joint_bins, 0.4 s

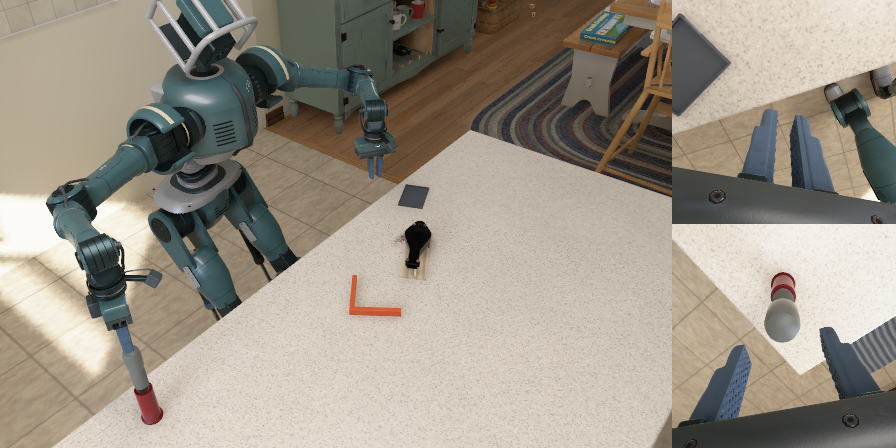R joints 99 83 -83 61 -97 105 -80, 370 -666 260, 0 -1 -100, 84 -54 1, 58. L joints 59 57 -61 115 -104 99 13, 410 251 132, 1 -1 -100, -64 -77 0, 13. Torso joints 366. Base. Camera 1231 -1165 1199, -45 65 -61, 84 54 -4

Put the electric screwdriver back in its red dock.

done
